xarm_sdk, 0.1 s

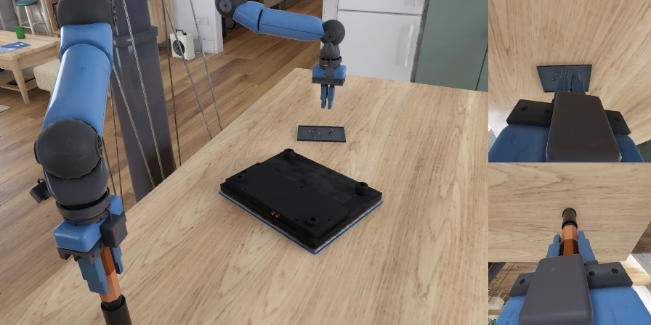R 471 -609 159, 0 0 -100, 32 -95 0, 31. L 404 307 81, 0 0 -100, 97 26 0, 9. Base. Camera 923 -855 638, -51 69 -52, 82 58 -4
right.set_servo_cartesian([470.6, -608.8, 159.3, -180.0, 0.1, 18.8])
right.set_gripper_position(284)
left.set_servo_cartesian([404.2, 307.4, 81.4, 179.8, 0.2, 104.9])
left.set_gripper_position(86)
base.move(0.0, 0.0, 0.0)

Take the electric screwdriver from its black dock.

right.set_servo_cartesian([470.7, -608.8, 160.0, -180.0, 0.1, 18.8])
right.set_gripper_position(0)
left.set_servo_cartesian([404.2, 307.5, 81.4, 179.7, 0.3, 104.9])
left.set_gripper_position(88)
